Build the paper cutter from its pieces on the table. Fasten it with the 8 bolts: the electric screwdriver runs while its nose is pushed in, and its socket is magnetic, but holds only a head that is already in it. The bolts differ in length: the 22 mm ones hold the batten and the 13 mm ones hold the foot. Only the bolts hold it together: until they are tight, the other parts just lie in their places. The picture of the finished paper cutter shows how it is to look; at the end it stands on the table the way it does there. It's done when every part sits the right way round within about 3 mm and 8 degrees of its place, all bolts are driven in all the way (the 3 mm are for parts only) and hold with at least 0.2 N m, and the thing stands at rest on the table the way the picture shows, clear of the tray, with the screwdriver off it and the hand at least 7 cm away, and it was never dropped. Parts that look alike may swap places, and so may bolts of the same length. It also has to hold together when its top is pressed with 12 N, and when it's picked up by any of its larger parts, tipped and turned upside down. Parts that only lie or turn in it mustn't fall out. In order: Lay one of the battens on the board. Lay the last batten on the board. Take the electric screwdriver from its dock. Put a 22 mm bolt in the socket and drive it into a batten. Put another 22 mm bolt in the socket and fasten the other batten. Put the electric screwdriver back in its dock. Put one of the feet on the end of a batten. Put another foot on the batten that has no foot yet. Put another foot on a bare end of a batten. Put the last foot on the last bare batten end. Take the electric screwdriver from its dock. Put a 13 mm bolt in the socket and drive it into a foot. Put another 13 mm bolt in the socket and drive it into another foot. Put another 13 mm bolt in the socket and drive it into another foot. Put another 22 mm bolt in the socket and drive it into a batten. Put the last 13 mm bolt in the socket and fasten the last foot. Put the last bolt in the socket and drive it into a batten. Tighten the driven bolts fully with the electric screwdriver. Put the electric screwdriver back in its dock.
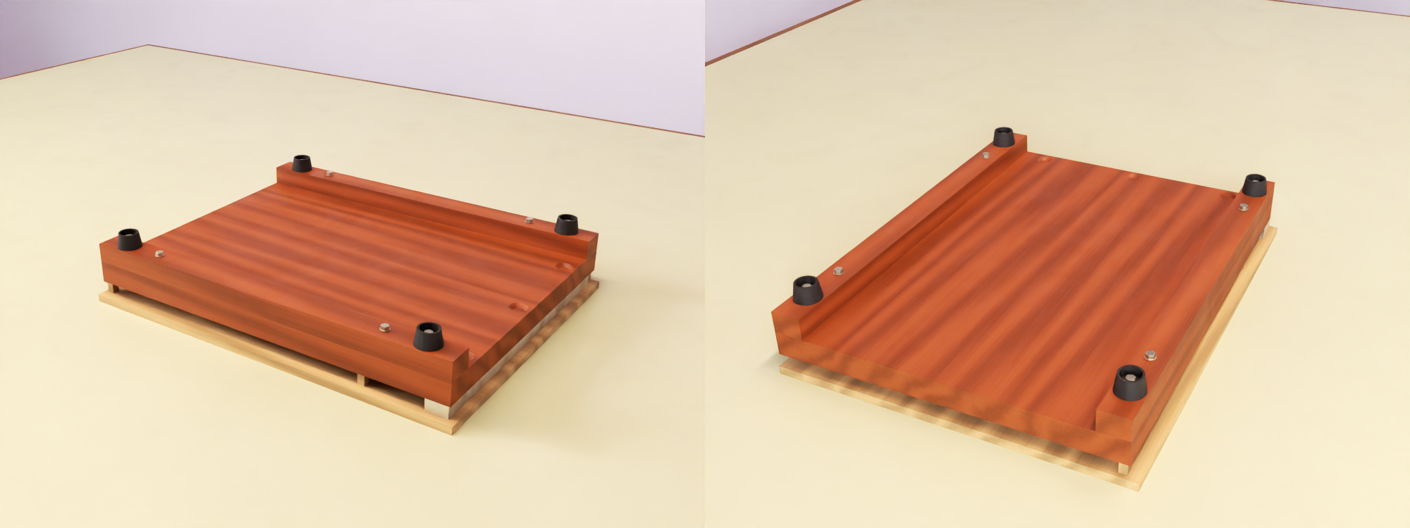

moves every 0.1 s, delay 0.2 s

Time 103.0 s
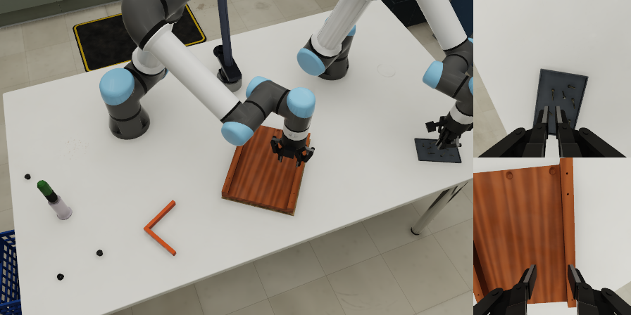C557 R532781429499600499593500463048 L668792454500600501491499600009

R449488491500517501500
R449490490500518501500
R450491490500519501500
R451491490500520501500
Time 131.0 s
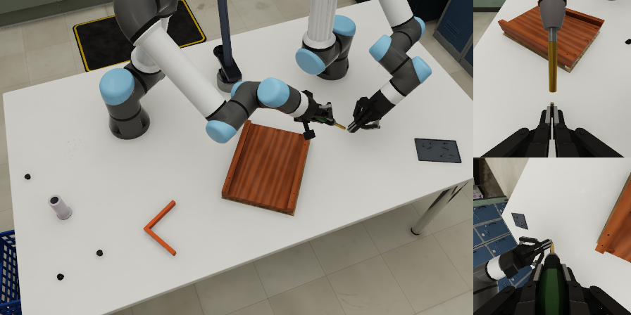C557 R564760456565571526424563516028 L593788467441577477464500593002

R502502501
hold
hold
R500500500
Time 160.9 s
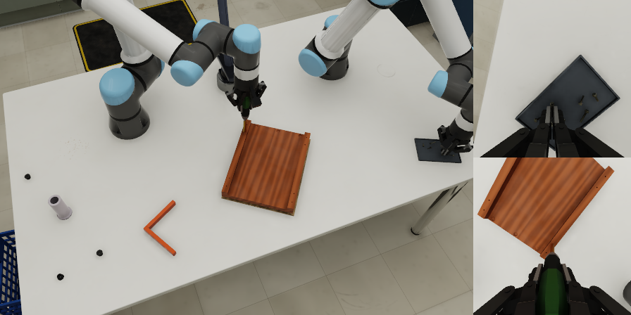C557 R499761469500600501407500464028 L676800453499600499435500576002

R523470493503504493500 L453481513496506511500
R531479491505506490500 L450486514495507513500
R535489490506508488500 L448492514494508515500
R536495487507508486500 L446496513493508516500
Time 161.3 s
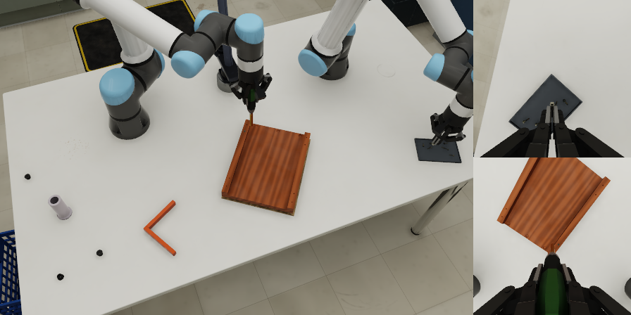C557 R505750468506600502406506467028 L661788456489599495439498580002

R535499487508509484500 L445498512492508515500
R533503487509510483500 L445499511492508515500
R532505489509510483500 L446500511492508515500
R532507489510509484500 L446502511492507515500
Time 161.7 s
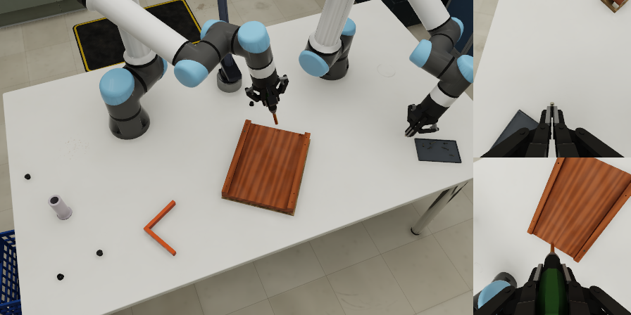C557 R521747463525596511406527482028 L638786462468594487450495587002

R532508489510508484500 L446502510492506513500
R533510490510508484500 L445501508492505512500
R536510491510508486500 L448501505494504509500
R539512492509506488500 L454501503496503506500
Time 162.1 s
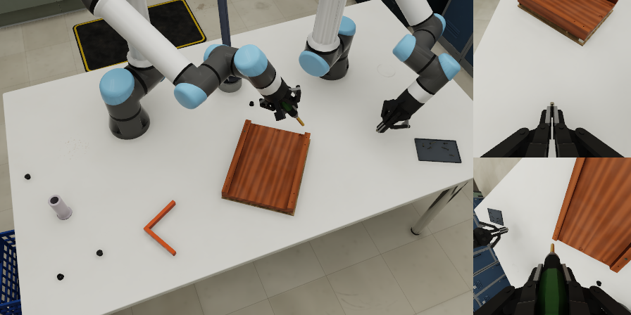C557 R535750458548585520413549500028 L614786466449584480460498592002

R540511495507504491500 L465501501
R536510499504503493500 L478502499
R527507500502502496500 L490502498
R517505500
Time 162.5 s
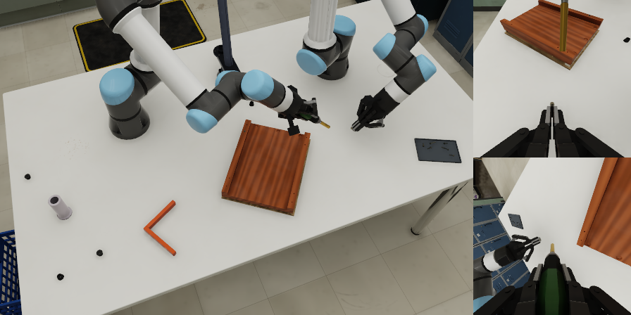C557 R552755455563573525423562515028 L594786468441578477464500593002

R509503501 L499500499
R503501501
R500501500500500499500
R499500500
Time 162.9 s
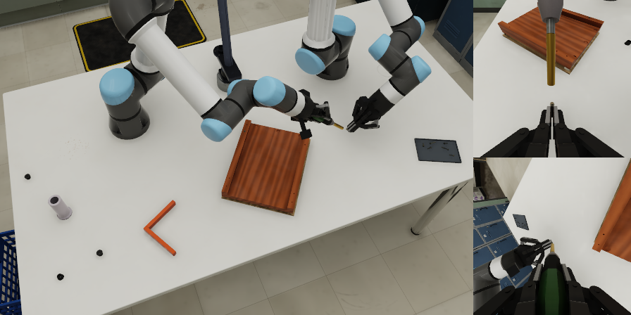C557 R560758455566571525425564517028 L592787467441577477464500593002

hold
hold
hold
hold
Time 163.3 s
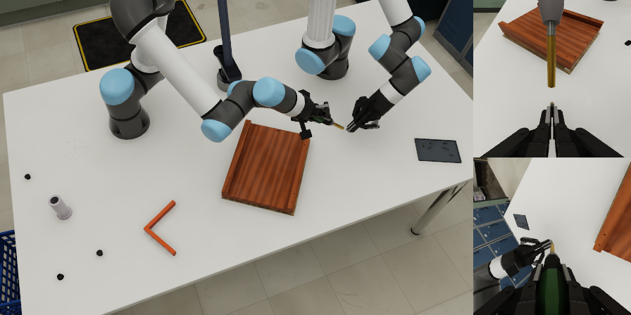C557 R560758455566571525425564517028 L592787467441577477464500593002

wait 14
R504502502
R509506504
R509508504
R506506503
R504504502
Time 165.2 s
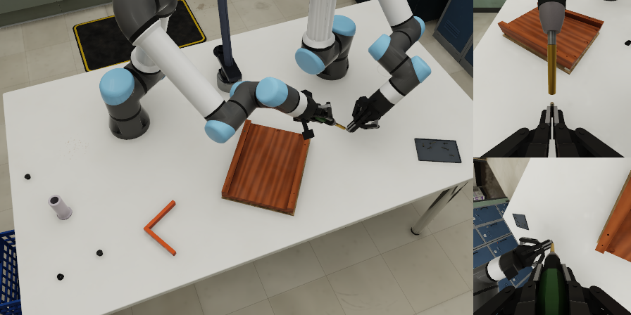C557 R563760456566571525425564517028 L592787467441577477464500593002

R503502501 L501499500
R502501501
hold
hold
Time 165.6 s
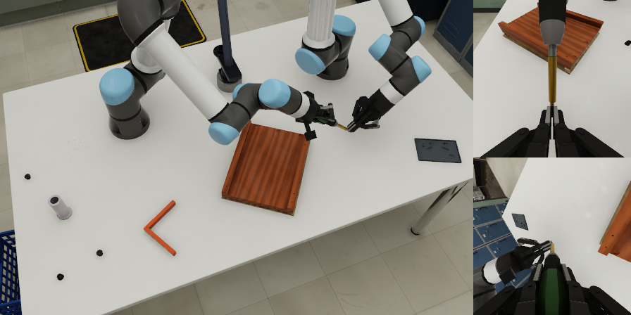C557 R565762457566571525425564517028 L592787467441577477464500593002

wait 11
R501500499
R502500500
R502501500
hold
R501501500
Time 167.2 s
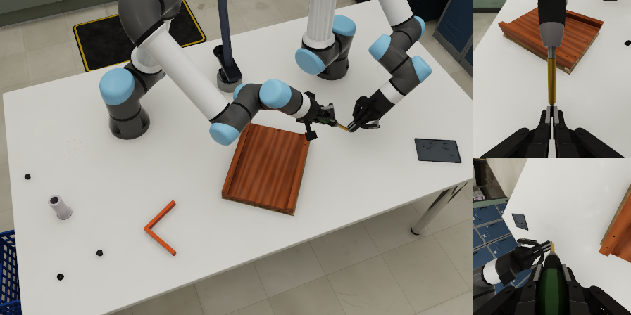C557 R565762457566571525425564517028 L592787467441577477464500593002

R500501501493493497500
R501500501483483494500 L499500500500500501500
R501500500478476492500
R501500500475473491500
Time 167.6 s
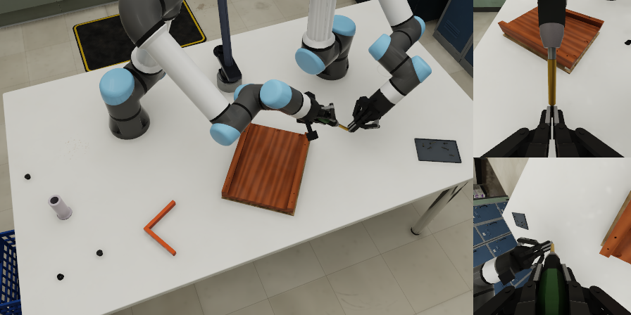C557 R565762457567570525426566511028 L592787467441577477464500593002

R501501500475473490500
R501501500475473490500
R501501501477476491500
R501500502478478492500
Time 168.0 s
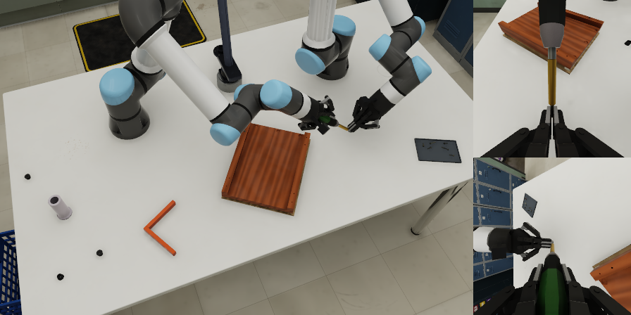C557 R566762457566571526441570460028 L592787467441577477464500593002

R502500501485484495500 L499499500
R501501500494493497500
hold
hold
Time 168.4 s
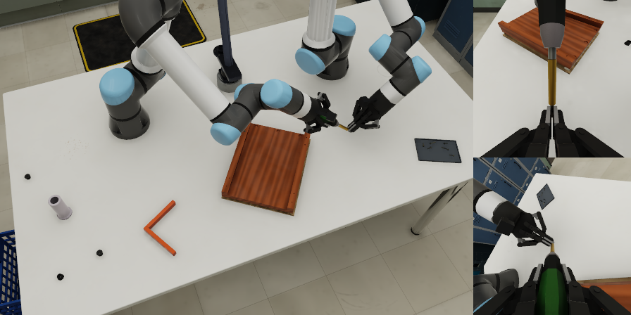C557 R566762457566571526467558425028 L592787467441577477464500593002

hold
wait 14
R501501501503504501500
R502500500512513505500
R502501500521522508500
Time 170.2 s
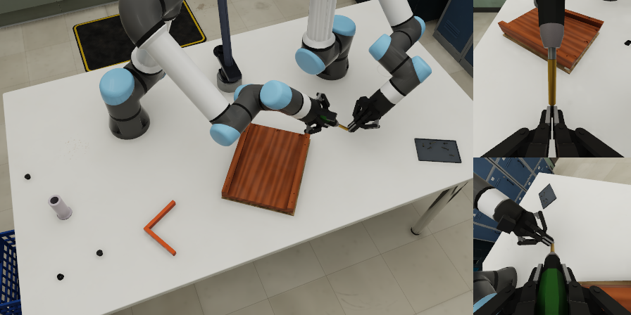C557 R565762457566570526469557424028 L592787467441577477464500593002

R501501500525527509500
R501501500526528509500
R501501501525528509500
R501501501524527509500
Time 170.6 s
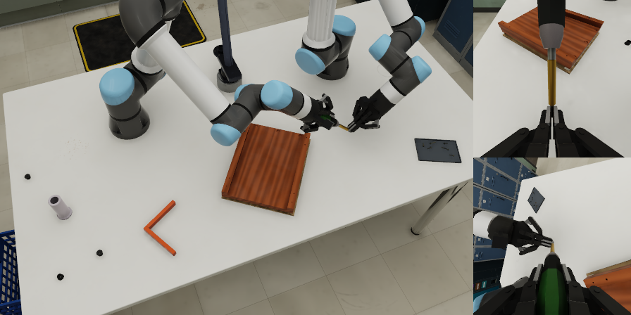C557 R566762457566570526445569453028 L592787467441577477464500593002

R500501502522525508500
R500501500519520506500
R500501501510511503500
hold
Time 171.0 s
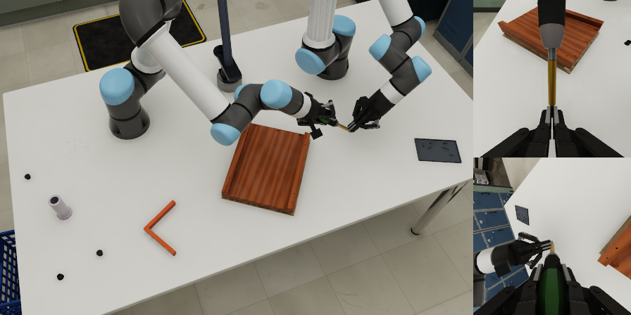C557 R566762457566570525427568504028 L592787467441577477464500593002

hold
R502500499501500501500
hold
hold
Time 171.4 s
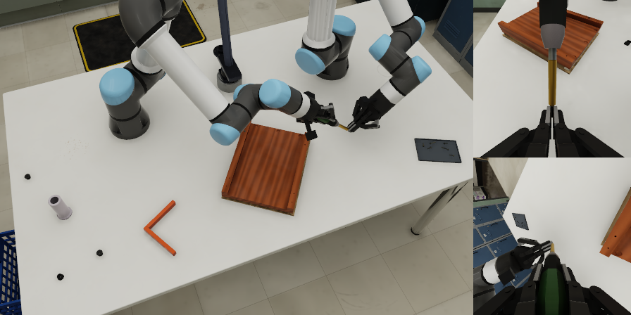C557 R565763457567570525426565517028 L592787467441577477464500593002

hold
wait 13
R500502500499499499500
R500501501491491496500
R501501501481480493500
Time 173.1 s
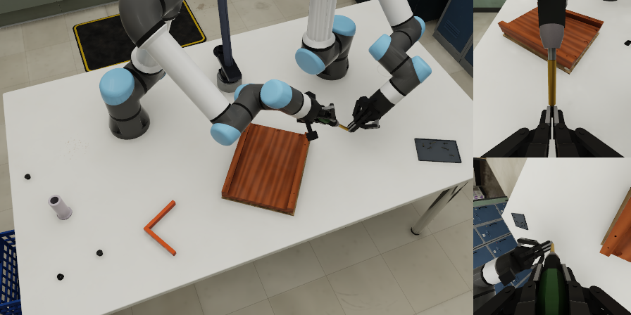C557 R566762457566571525425564517028 L592787467441577477464500593002

R502500502476475492500
R501500501475473491500
R500500500475473490500
R501500501476474491500
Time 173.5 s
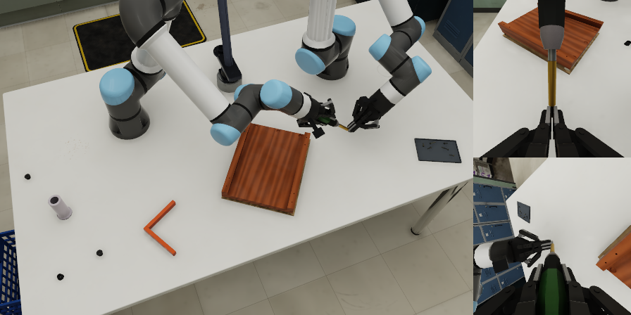C557 R566763457566571525431571483028 L592787467440577477464500593002

R501500501478476492500
R501500501481479493500
R501500500488486495500
hold
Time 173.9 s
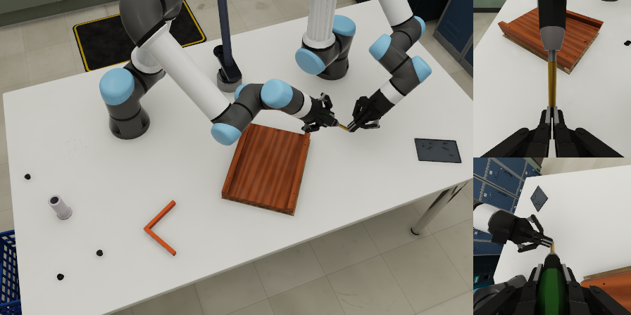C557 R566763457566571525457563435028 L592787467440577477464500593002

hold
hold
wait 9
L500500500500500500514
L500500500500500500510
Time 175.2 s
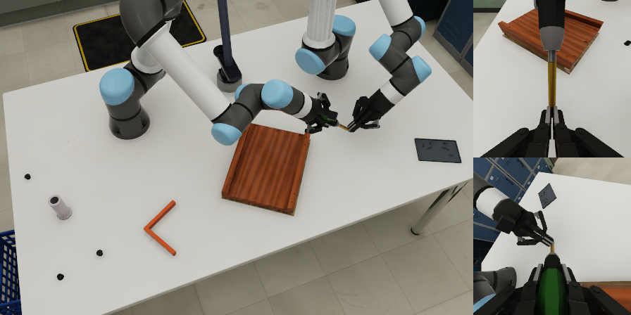C557 R566763457566571526469557424028 L592787467440577477464500593002

R500500500
hold
hold
hold
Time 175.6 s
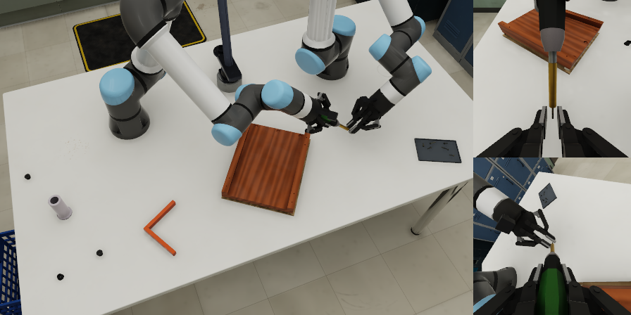C557 R566763457566571526469557424028 L592787467440577477464500593016

hold
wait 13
R499499500 L500499500
R496496499 L503495501
R491492497 L503490505
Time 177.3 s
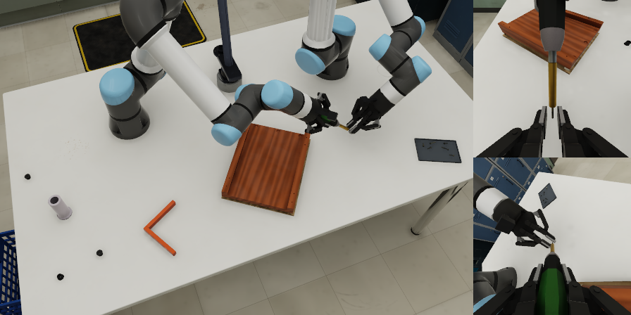C557 R566763457566571526469557424028 L592787467440577477464500593016

R486485496501502503500 L498486510
R484480497501505508500 L489484515501500498517
R485476496502509515500 L473487520502500496500
R488474498502513522500 L460492523502500494500
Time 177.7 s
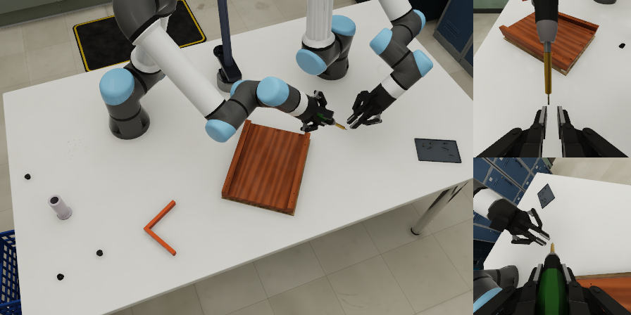C557 R561758456564572525465557426028 L592782470441577477464500593016

R491476500501515525500 L456497522503500492500
R494478501500517526500 L456499521504501490500
R496482501499519526500 L455501522504501489500
R497488502497519525500 L455502523504500489500
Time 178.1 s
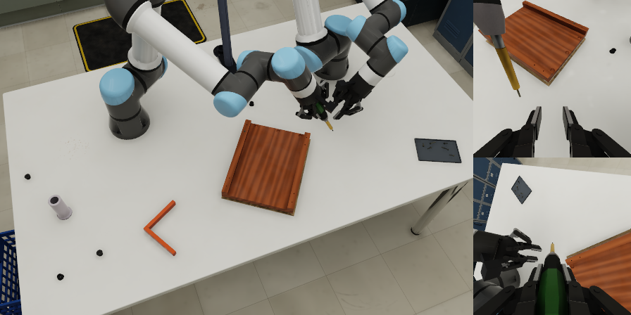C557 R557749455542589516435542437028 L574779480450584480464500593033

R494497501496518522500 L454503523504500489500
R493505501495516519500 L453504522504500489500
R493514500496511513500 L452504522504500488500
R494519498498506507500 L452504523505500488500
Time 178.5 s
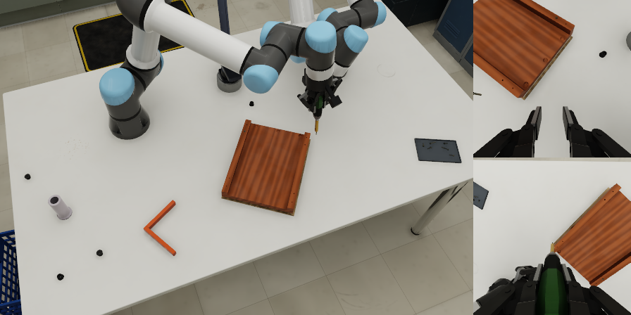C557 R554745456511599504410512458028 L554780489465593487465500594033

R495517498 L452503523505500489500
R499511500500501501500 L454503522504500490500
L455506522503500490500
R500501500 L456510521504500491500
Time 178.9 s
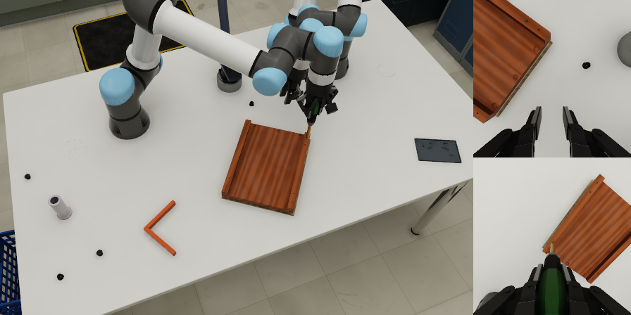C557 R552752455502600501406502465028 L533782499483598494464500593033

L457514519504500493500
L460518518503501495500
L469520514502501497500
L479519508501500499500
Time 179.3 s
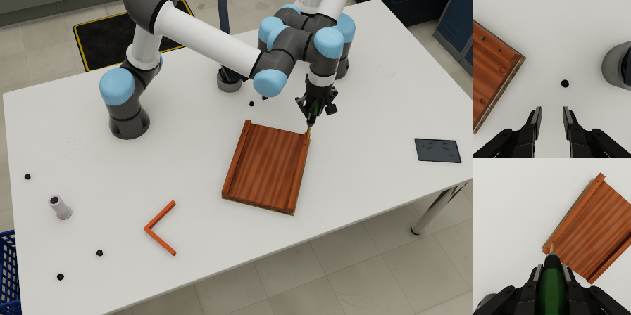C557 R552753455501600501406501465028 L514787508497600499464500593033

L489515504
L497510501
L500505500
hold
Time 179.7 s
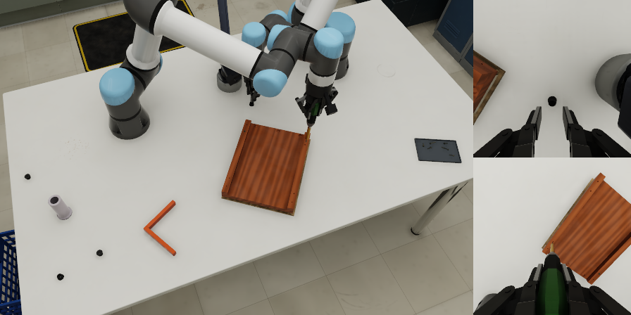C557 R552753455501600501406501465028 L506794511500600500465501594033

hold
hold
R500499500
hold
hold
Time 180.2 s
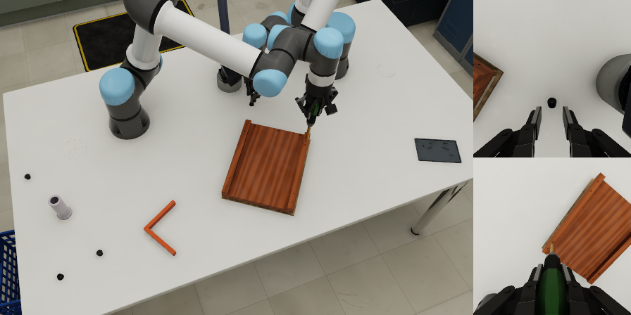C557 R552753455501600501406501465028 L506795511499600500465500594033

hold
hold
hold
hold
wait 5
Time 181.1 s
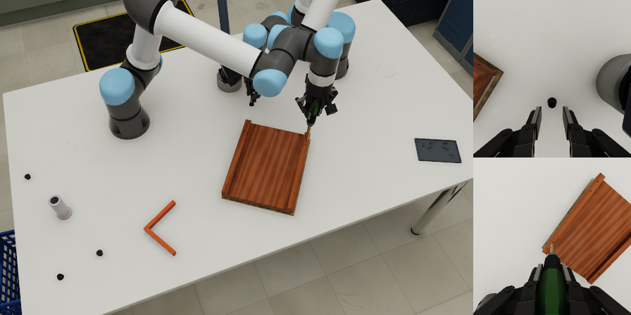C557 R552753455501600501406501465028 L506795511499600500465500594033

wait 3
R500501499
R499504499
R499505499
R499504500
R500503500
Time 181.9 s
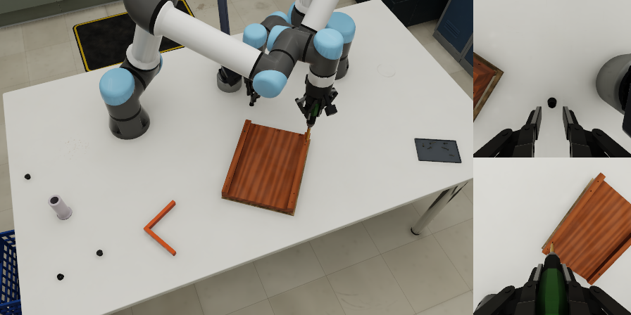C557 R552754455501600501406501465028 L506795511499600500465500594033

R500501500
hold
hold
hold
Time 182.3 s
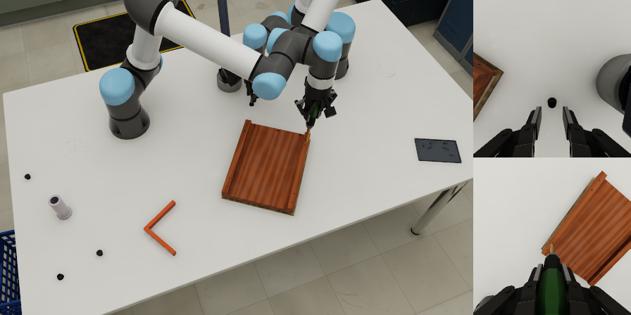C557 R552755455501600501406501465028 L506795511499600500465500594033

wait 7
R500501500
R500502500
R500502500
R500501500
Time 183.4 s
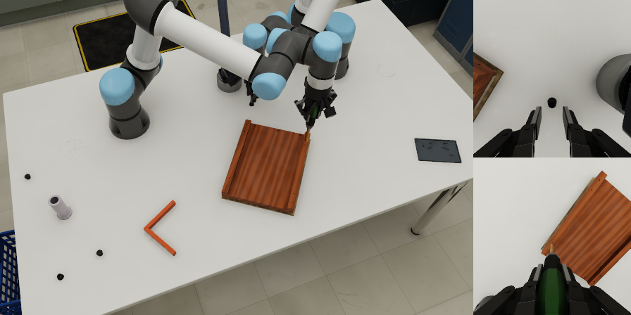C557 R552756455501600501406501465028 L506795511499600500465500594033

R500501500
R500501500
hold
R500500500
